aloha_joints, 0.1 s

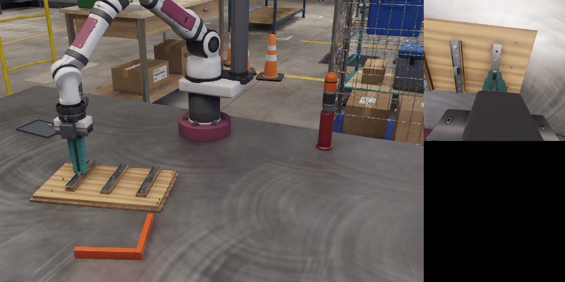R joints 18 47 90 -13 50 -47, 432 -139 803, 0 0 -100, 28 -96 0, 7. Camera 1176 582 1318, -82 -39 -41, -42 91 -1
[0.311, 0.828, 1.564, -0.232, 0.874, -0.822, 0.09]

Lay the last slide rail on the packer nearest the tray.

[0.310, 0.832, 1.566, -0.229, 0.868, -0.819, 0.09]
